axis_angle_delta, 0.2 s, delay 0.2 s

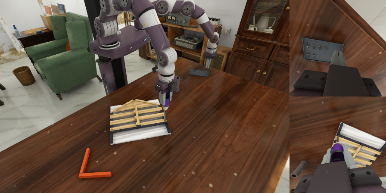R 509 -318 931, 1 -1 -100, -28 -96 0, 35. L 558 334 818, -1 2 -100, 98 19 0, 2. Base. Camera 753 -846 1423, -44 64 -63, 84 53 -5

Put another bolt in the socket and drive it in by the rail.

right position: -0.3 -0.5 0.1; rotation: 0.87 -0.48 0.01 3.0; gripper: 0.0
left position: 0.0 0.0 0.0; rotation: -0.47 0.75 -0.48 0.1; gripper: 0.0
